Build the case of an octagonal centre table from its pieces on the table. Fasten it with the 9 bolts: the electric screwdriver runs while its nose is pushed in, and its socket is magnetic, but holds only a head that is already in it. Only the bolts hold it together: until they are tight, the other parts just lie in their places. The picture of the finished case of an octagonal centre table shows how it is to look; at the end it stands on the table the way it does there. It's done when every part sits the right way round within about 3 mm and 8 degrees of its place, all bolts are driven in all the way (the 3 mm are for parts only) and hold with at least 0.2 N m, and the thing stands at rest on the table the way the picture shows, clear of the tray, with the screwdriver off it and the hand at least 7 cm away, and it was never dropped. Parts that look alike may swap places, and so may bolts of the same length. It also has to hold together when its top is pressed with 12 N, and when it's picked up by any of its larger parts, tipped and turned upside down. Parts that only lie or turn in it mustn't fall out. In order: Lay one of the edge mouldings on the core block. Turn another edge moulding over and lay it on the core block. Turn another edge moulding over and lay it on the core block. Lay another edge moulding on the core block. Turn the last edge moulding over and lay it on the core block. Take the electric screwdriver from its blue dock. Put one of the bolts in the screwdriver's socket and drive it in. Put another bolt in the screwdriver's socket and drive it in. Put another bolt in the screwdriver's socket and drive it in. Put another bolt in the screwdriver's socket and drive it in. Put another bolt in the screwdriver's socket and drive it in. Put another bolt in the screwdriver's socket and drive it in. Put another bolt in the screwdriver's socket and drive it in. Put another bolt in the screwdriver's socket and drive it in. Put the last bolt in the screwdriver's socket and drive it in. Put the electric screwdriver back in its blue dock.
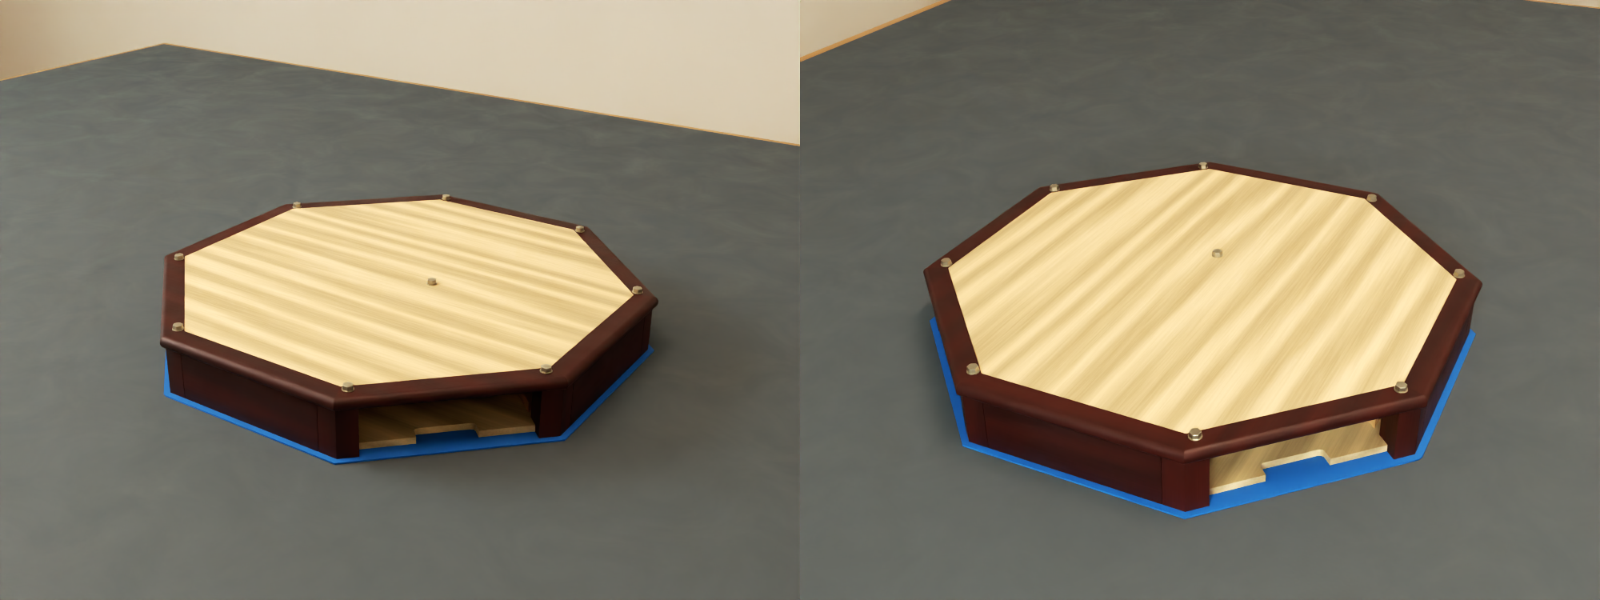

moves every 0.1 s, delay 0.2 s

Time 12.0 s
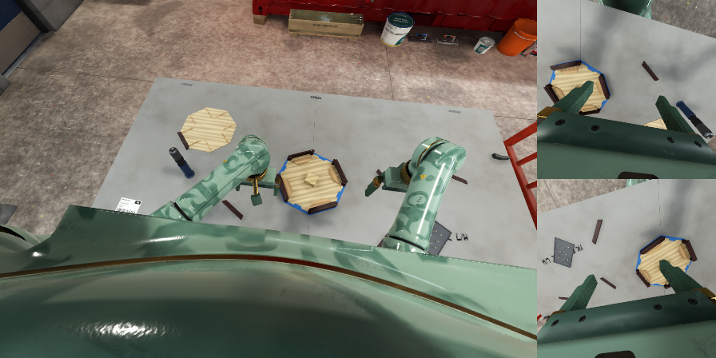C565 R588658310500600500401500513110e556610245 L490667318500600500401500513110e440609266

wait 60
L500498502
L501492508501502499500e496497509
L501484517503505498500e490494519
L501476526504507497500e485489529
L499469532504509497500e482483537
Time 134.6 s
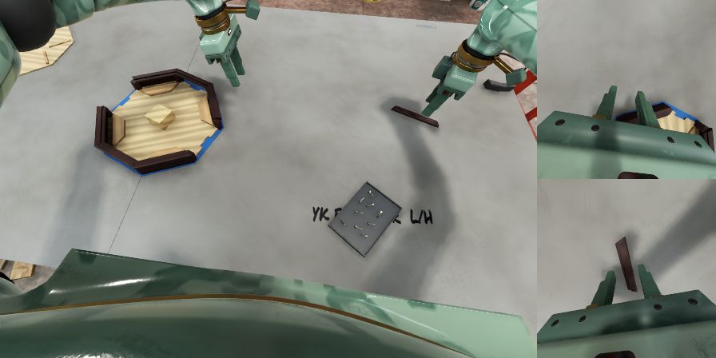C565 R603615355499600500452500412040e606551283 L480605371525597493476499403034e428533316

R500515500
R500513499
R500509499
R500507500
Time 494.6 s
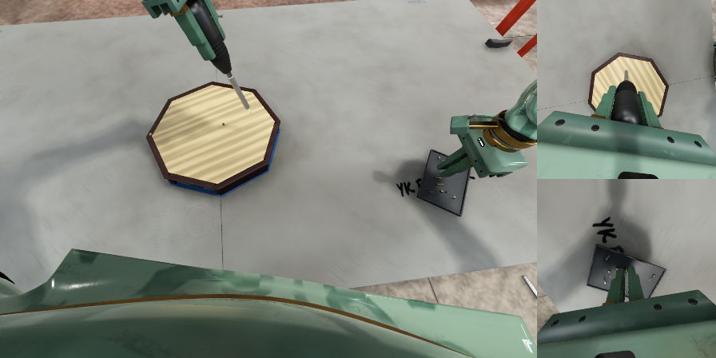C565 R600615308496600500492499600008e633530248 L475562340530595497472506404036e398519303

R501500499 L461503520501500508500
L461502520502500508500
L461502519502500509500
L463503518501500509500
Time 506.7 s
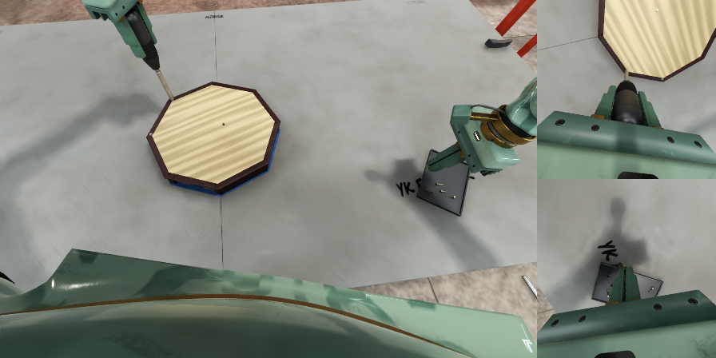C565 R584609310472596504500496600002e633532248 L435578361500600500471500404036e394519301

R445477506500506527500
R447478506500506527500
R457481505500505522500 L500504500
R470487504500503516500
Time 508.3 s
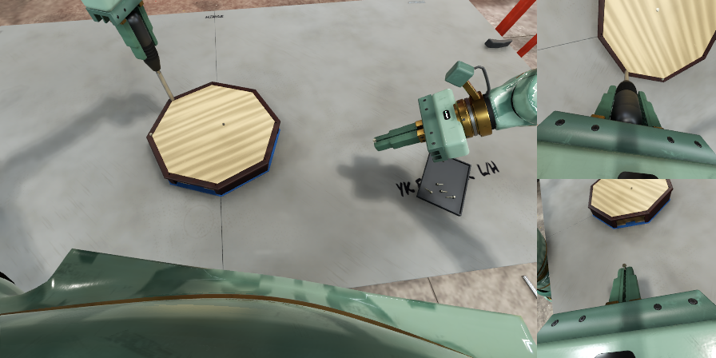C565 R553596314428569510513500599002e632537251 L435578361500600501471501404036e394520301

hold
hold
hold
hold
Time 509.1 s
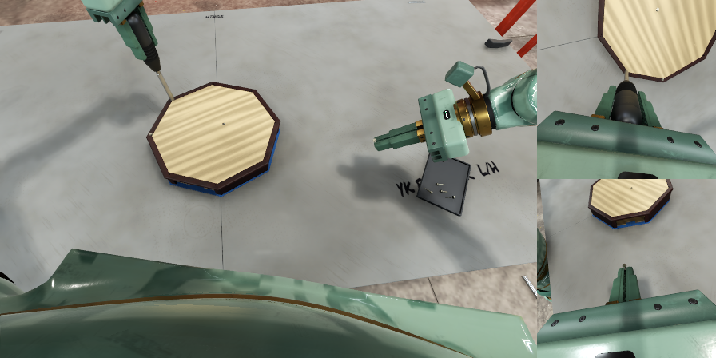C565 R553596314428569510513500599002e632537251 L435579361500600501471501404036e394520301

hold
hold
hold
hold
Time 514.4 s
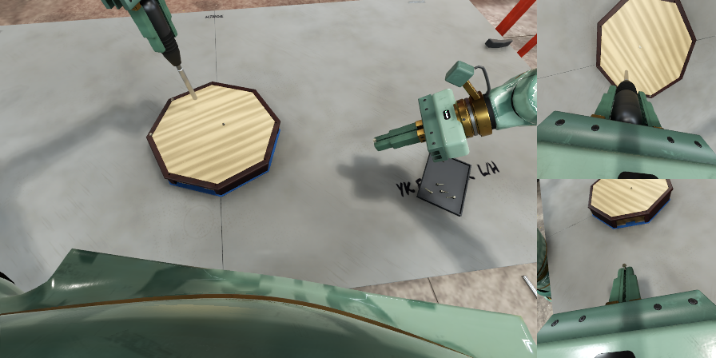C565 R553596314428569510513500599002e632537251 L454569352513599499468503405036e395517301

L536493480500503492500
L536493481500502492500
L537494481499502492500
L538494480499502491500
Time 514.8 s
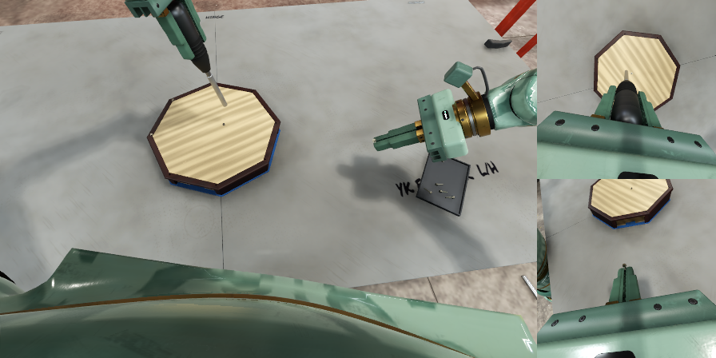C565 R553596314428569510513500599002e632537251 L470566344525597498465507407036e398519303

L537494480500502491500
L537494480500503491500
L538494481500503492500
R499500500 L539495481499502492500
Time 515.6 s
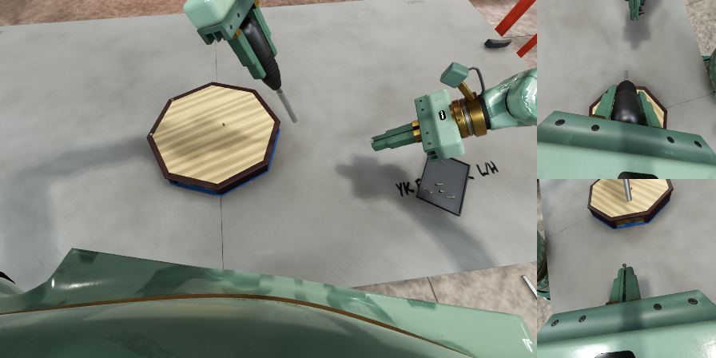C565 R550597314428569509513500599002e631538253 L502563328547588495461515409036e408525310

R482501504500499500500 L532497484500502493500
R488494502 L524494487500502494500
R493495500 L514498491500501496500
R496496501 L506499497
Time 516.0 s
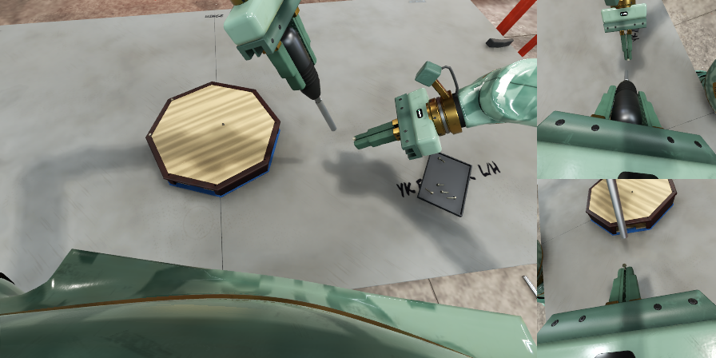C565 R543597316428569509512500599002e628536260 L516561321555583493460519410036e415526313

hold
L500498499
hold
R500499499
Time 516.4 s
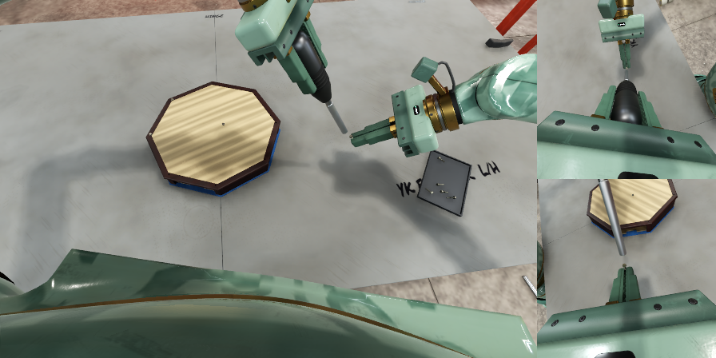C565 R542596316428569509512500599002e628535260 L518561320556582493460519410036e416526313

hold
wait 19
R498499500
R494497502
R492496503500501501500
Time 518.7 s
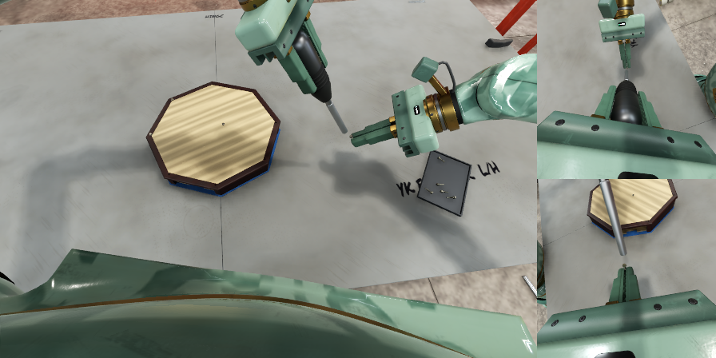C565 R541596316428569509512500599002e628535260 L518561320556582493460519410036e416526313

R493496502
R496496500
R498497500
hold
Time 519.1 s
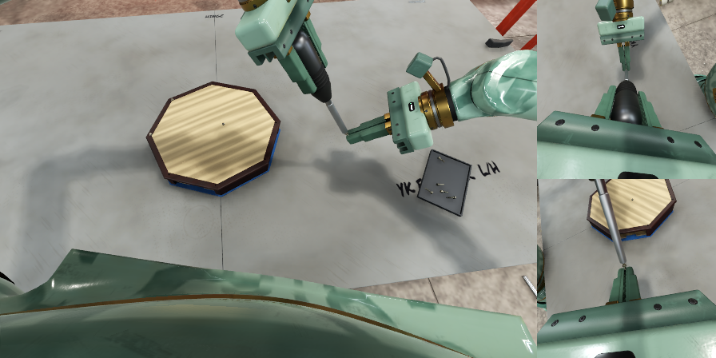C565 R539595317427568509513500599002e627535262 L518561320556582493460519410036e416526313

R499498499
R499498499
R498497500
R499497500
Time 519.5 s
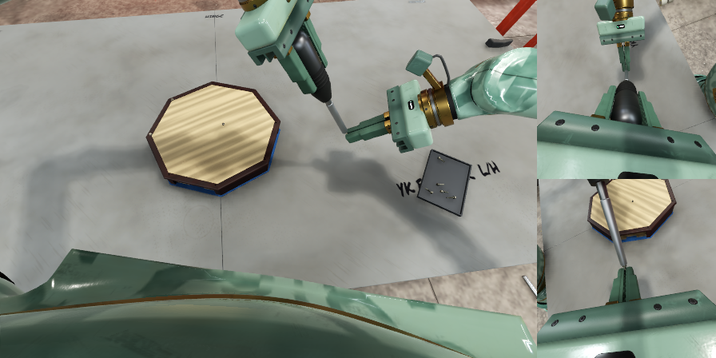C565 R538594317427568509513500599002e627534262 L518561320556582493460519410036e416526313

R500497499
R500497499
R500497499
hold
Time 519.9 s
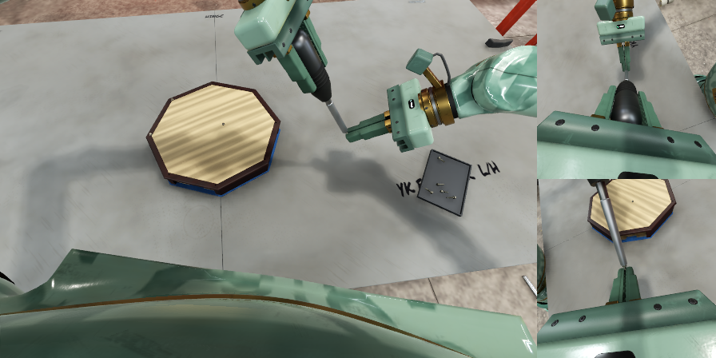C565 R539594317427568509513501599002e627534262 L517561320557582493460520410036e415526313

R499499500
R498499500
hold
hold
hold
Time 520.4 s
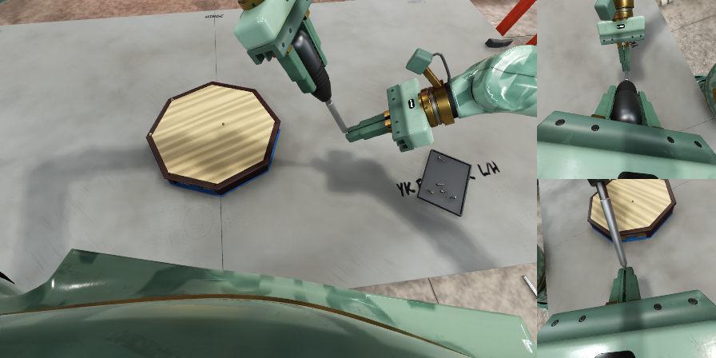C565 R538594317427568509513501599002e627534262 L517561320556582493460520410036e415526312

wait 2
L501500499499499500500
L501499499498496500500
L500499499494491500500
L500499499489484501500
L500500499485478502500
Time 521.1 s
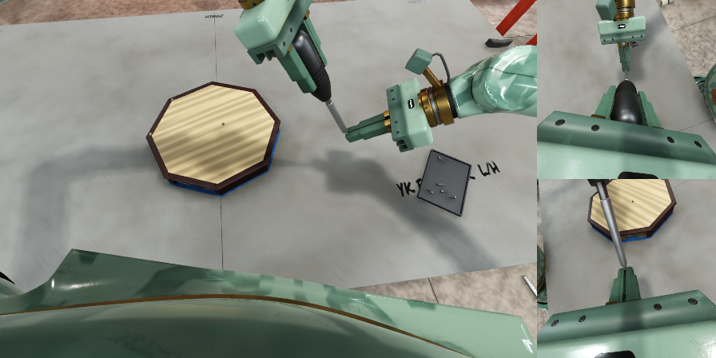C565 R538594317427568509513501599002e627534262 L517561320556582493464517408036e415527312

L501499499482474503500
L501499499481473503500
L500500499481473503500
L500500499481473502500
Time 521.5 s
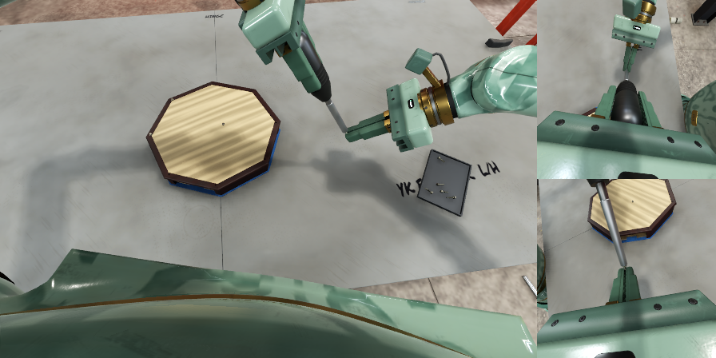C565 R538594317427568509513501599002e627534262 L517561320556582493497494400036e416527313

L500500499481472503500
L500499499481472503500
L500499499481473503500
L499499500485480502500
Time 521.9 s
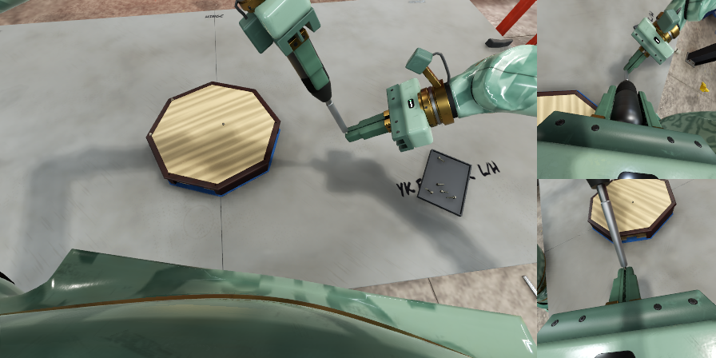C565 R538593317427568509513501599001e627534262 L517561320556582493537467413036e416528313

L499498499495494501500
L500498499504505500500
L500498499508512499500
L499499499508512499500
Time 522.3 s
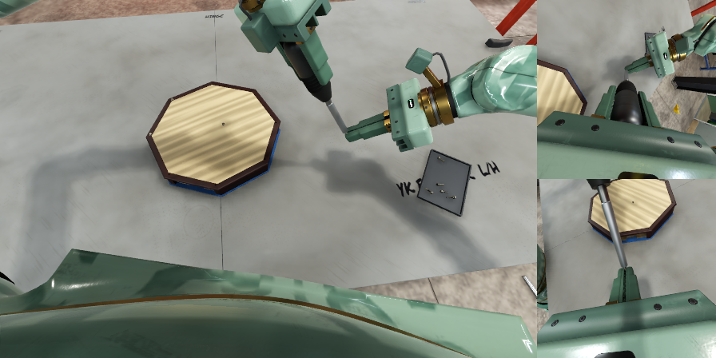C565 R538593317427568509513501599002e627534262 L517561321556582493554457428036e416529313

L499499499
L499498499501502500500
hold
hold
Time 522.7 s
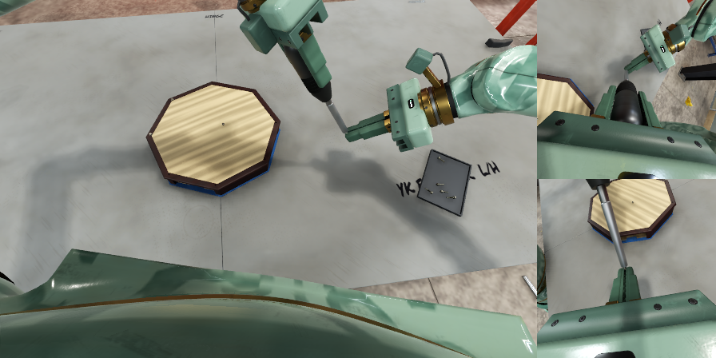C565 R538593317427568509513500599002e627534262 L517561321556582493544463418036e416529313

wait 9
R500499500
hold
R499499500500500500514
R499499499500500500509
hold
hold
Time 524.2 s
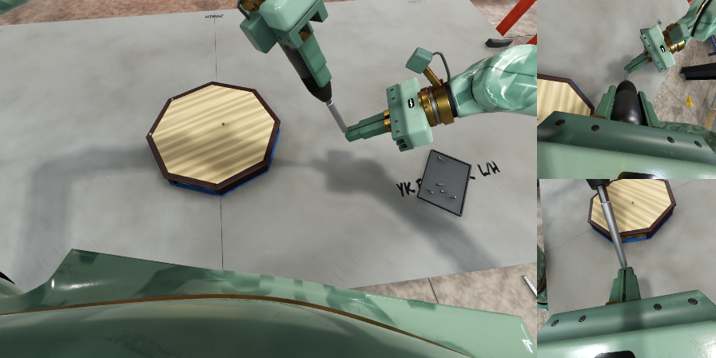C565 R538593318427568509513501599016e627534262 L517561321556583493544463418036e416529313

hold
R501498500
R502497500
R507494498500500499500
R514491497500500498503 L499499500
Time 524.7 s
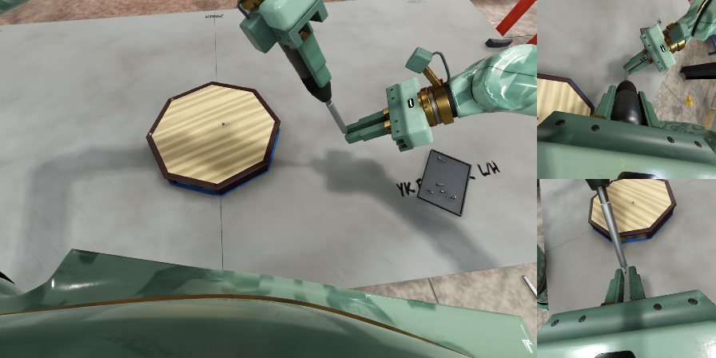C565 R538593318427568509513501599011e627534262 L517561321556583492544463418036e416529313

R524495495500499495500 L494499504500500501500
R531503493500498491496 L488499510501500503500
R538512491500497486500 L481498518501500505500
R544519489500496483500 L475499523501500507500
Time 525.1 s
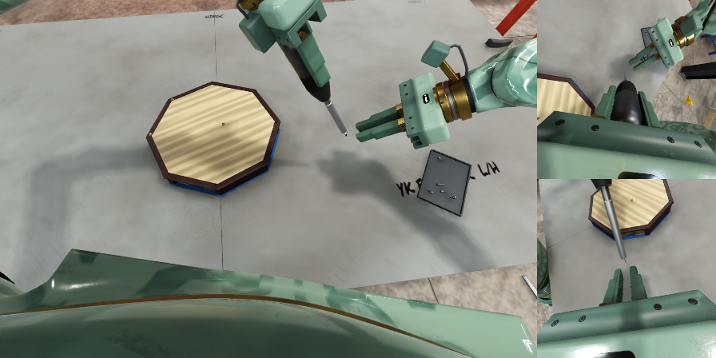C565 R546591316431572509512500599013e630532257 L516561322555583492544463418036e415528313

R548523489500496480500 L471500527501500509500
R550525488500496479500 L469500529502499510500
R551525487500495478500 L468500529502499510500
R552524487499495478500 L468500529502500509500
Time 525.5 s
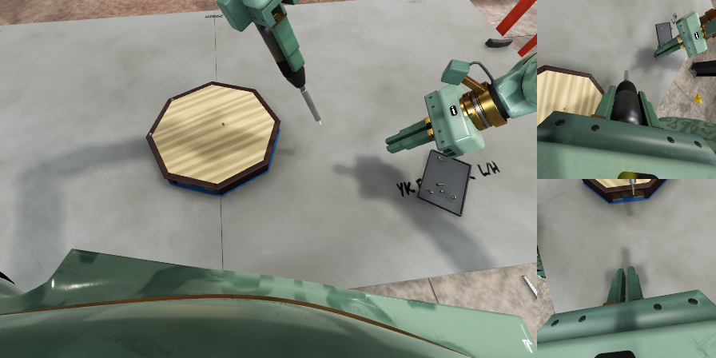C565 R565599312451587506506497600006e632531250 L505561332545589493548470418036e412523311

R551523488499495479500 L469501529501500509500
R548522489499495480500 L471501528501500509500
R544519489498496481500 L472501527502500509500
R539516490498496483500e501499498 L471501527502500509500
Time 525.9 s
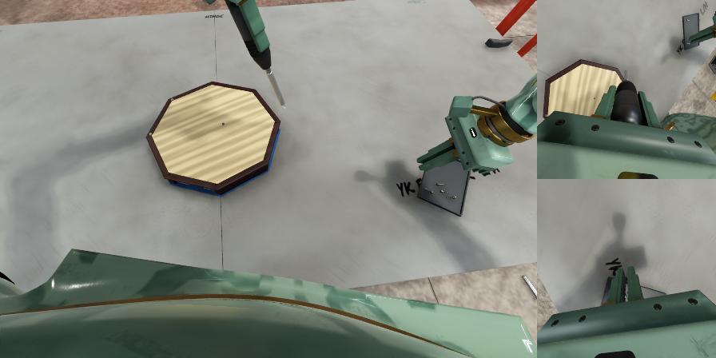C565 R584609308475597503499496600006e634531247 L493562343534594495551477417036e411520310

R528511493499497488500 L470502528502500510500
R516507496499498493500 L469503529502500510500
R507503497 L469502529502500510500
R502501498 L469503529502500510500
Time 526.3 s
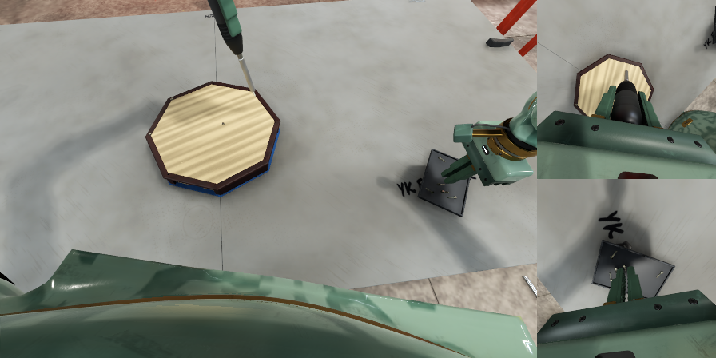C565 R601615304498600501493499600006e634531244 L479563356519598497554487417036e414515310

R501500499500500499500 L471504529502500509500
L473505527502500509500
R500499500 L478506521501499507500
L484507515501500505500
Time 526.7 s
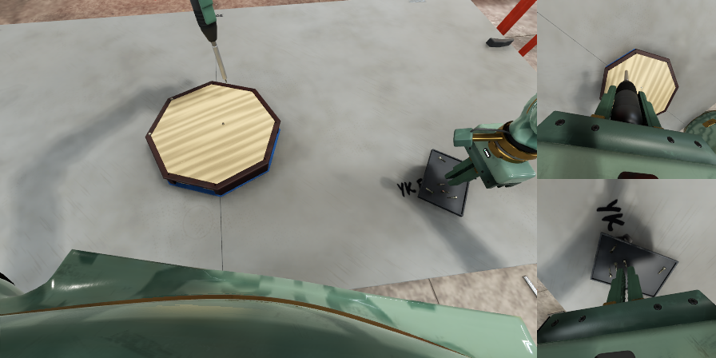C565 R602616303500600500492500600006e634531245 L466565369506600499555496416036e420513311

L491507508501500503500
L497505502
L499503499
hold
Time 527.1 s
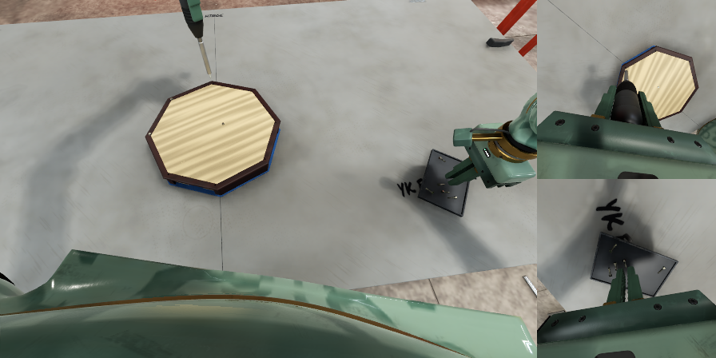C565 R602616303500600500492500600006e634531245 L460568374500600500555500417036e423515312

hold
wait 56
L501500500
L502504501
L502505502
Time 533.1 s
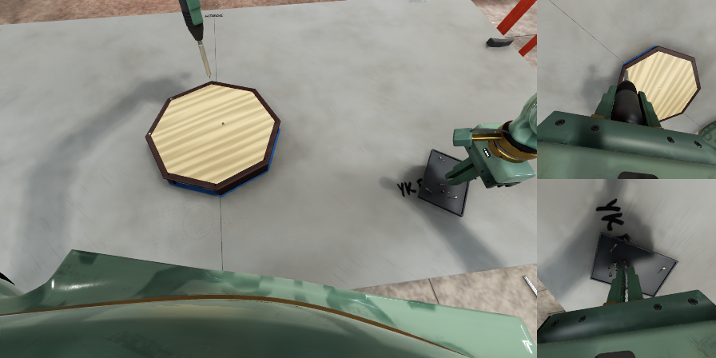C565 R602616303500600500492500600006e634531245 L460569375500600500555500417036e422515312

L502504502
L501502500
hold
L500499499
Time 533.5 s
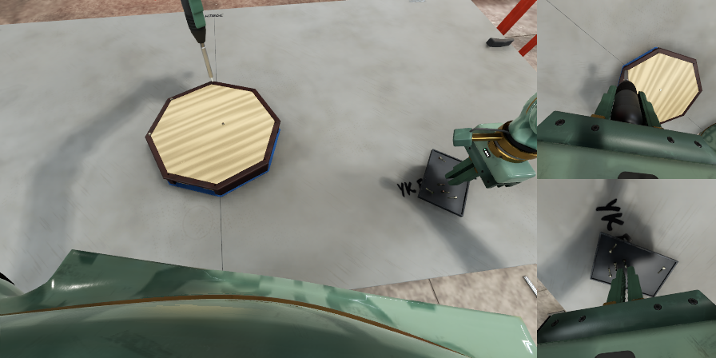C565 R602616303500600500492500600006e634531245 L461572376500600500555500417036e424517313

L500499500
hold
L499499499
L499500498
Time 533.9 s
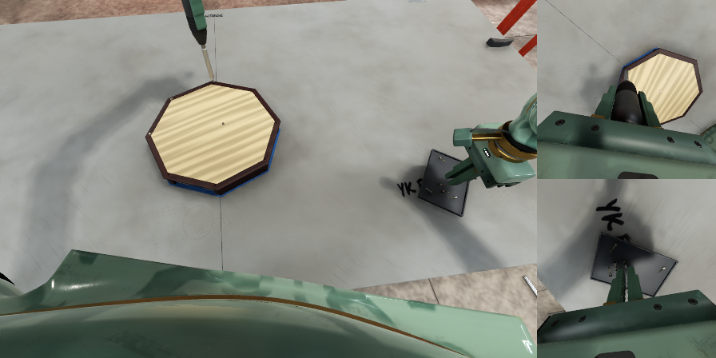C565 R602616303500600500492500600006e634531245 L461573376500600500555500417036e424517313

L500500499
hold
L500500499
hold
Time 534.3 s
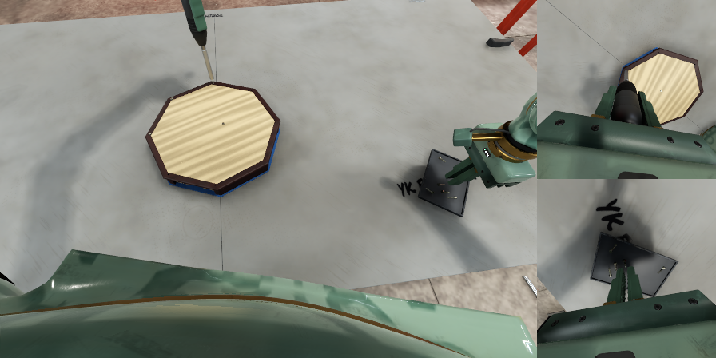C565 R602616303500600500492500600006e634531245 L461573376500600500555500417036e424517313

hold
hold
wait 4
R500504499
R499510498 L499499498
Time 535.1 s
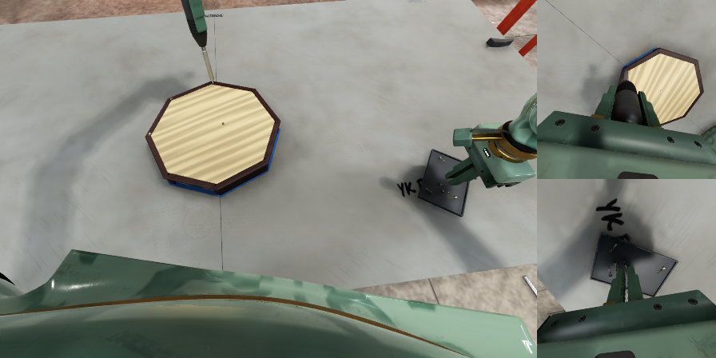C565 R602616303500600500492500600006e634531245 L461574375500600500555500417036e423518313

R499512498 L499500498
R500510499 L500501499
R500507500 L500502499
R500505500 L500502499
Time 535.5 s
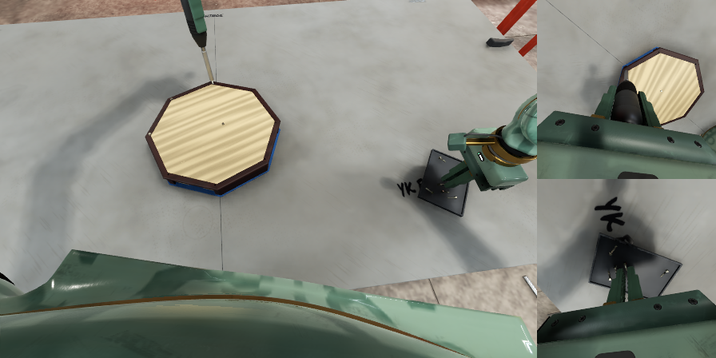C565 R602620303500600500492500600006e634532246 L460574375500600500555500417036e423518313

R500503499 L499502499
R500501499 L500502499
L500501499500500501500
hold
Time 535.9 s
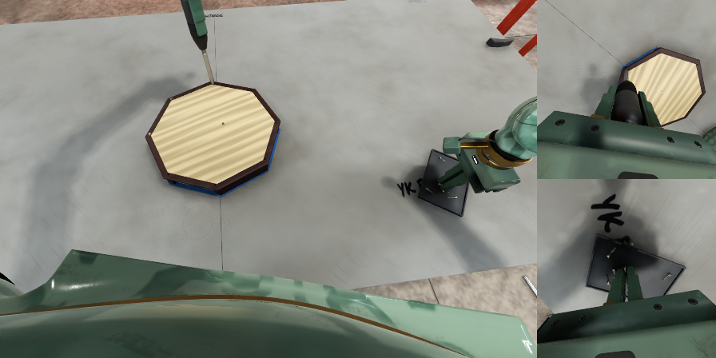C565 R602622303500600500492500600006e634533247 L460576375500600500555500417036e423519313

hold
L499502500
hold
hold
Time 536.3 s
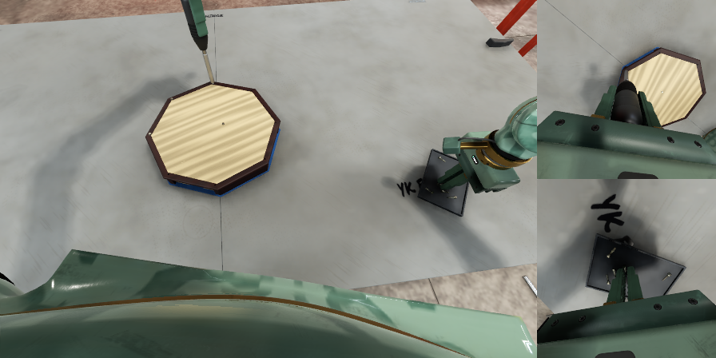C565 R602622303500600500492500600006e634533247 L461576375500600500555500417036e423519313

hold
L499501499
hold
hold
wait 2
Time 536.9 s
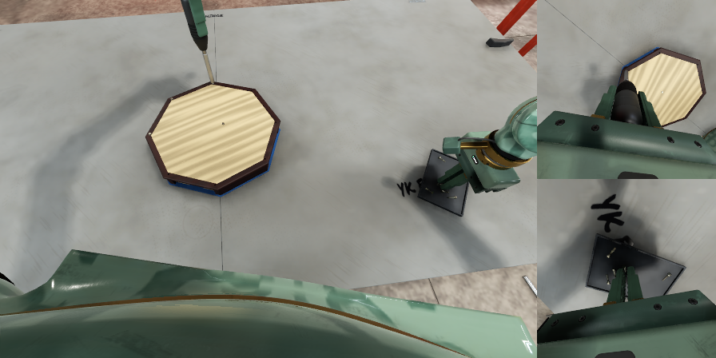C565 R602622303500600500492500600006e634533247 L461576375500600500555500417036e423519313

R500501499500500500494
L500502500
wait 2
L499502499
hold
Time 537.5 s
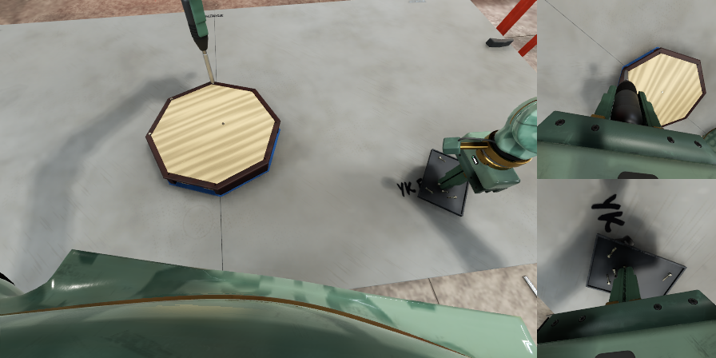C565 R602622303500600500492500600002e634533247 L461576375499600500555500417036e423519314

R500500500 L499503499500500500500
R500498500
R499492500
R498484500500501501500
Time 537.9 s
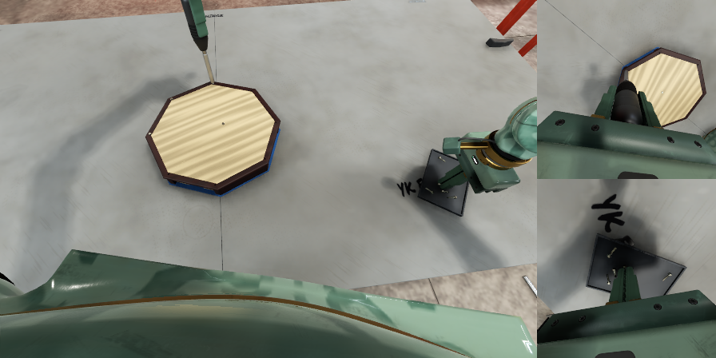C565 R602622303500600500492500600002e634533247 L461576375500600500555501417036e422519313

R490478501501502505500
R476477505501503511500 L499503500
R462478508501504517500
R452478511502505523500
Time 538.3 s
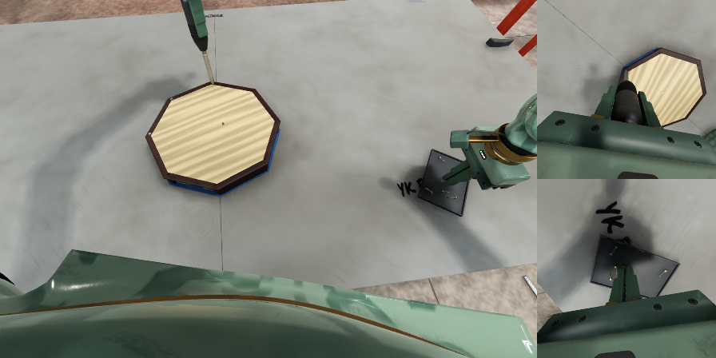C565 R599615304495600501494499600002e634531245 L461576375500600500555501417036e422519313

R447478511502506526500e499499503
R445478512502507527500 L500503499
R445478512501506527500
R446478511500506528500 L499504500
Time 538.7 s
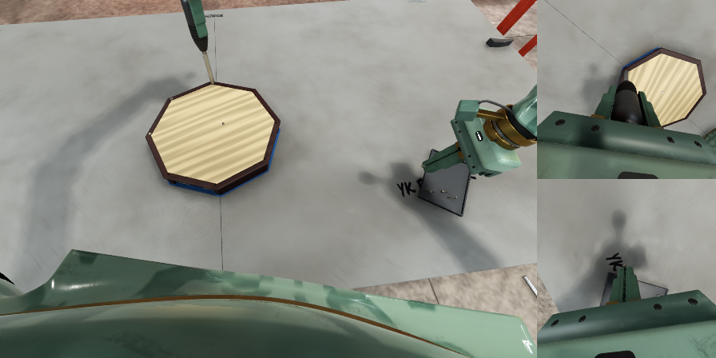C565 R578606308463593505503496600002e634531247 L460577375500600500555500417036e422519314

R452479510500505525500
R463484508500504519500
R476490505500502513500 L500503499
R489495502
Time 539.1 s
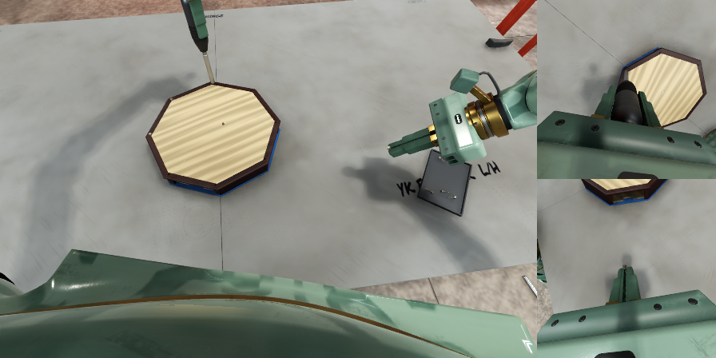C565 R557597313433574509512499599002e632534250 L460577376500600500555500417036e423519314

L499504500
hold
R499500500
hold
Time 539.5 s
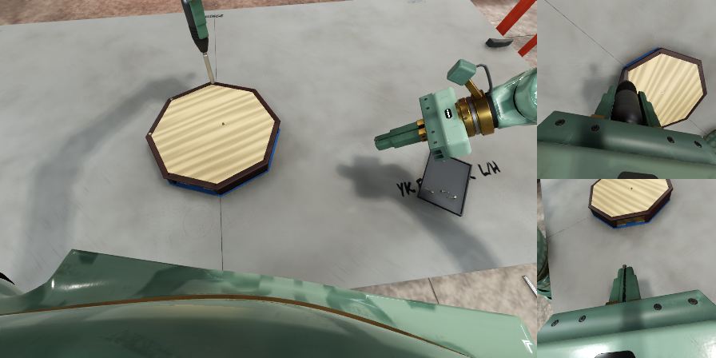C565 R553595314428568509513500599002e632535251 L460577376500600500555500417036e422520314

L500504499
hold
hold
hold
